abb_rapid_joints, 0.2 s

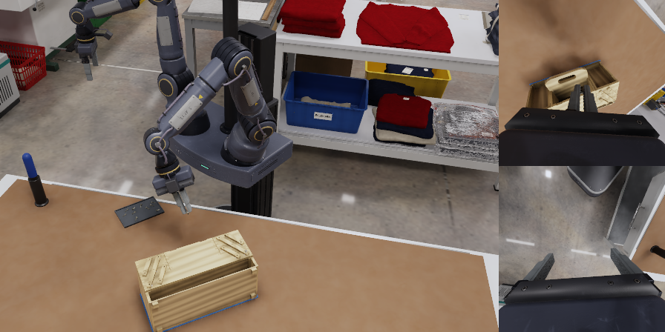R joints 81 -11 28 102 -7 72 -7, 235 -488 312, 0 0 -100, 71 71 0, 110. L joints -23 31 -19 101 -40 64 76, 455 266 204, -3 43 -90, -72 62 32, 6. Torso joints 506. Base. Camera 1134 1082 1186, -60 -51 -62, -66 75 2
T_ROB_R: MoveAbsJ [81.4,-11.2,27.9,101.5,-6.9,72.4,-6.9], vmax, fine, tool0;
T_ROB_R: g_MoveTo 109.8;
T_ROB_L: MoveAbsJ [-23.5,30.7,-18.7,101.0,-40.0,64.2,75.7], vmax, fine, tool0;
T_ROB_L: g_MoveTo 6.1;
Set_torso [505.9];
Set_base [0.0,0.0,0.0];

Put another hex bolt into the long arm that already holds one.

T_ROB_R: g_MoveTo 110.0;
T_ROB_L: MoveAbsJ [-23.3,31.5,-22.8,99.5,-38.7,65.4,86.8], vmax, fine, tool0;
T_ROB_L: g_MoveTo 0.0;
Set_base [0.0,0.1,0.0];
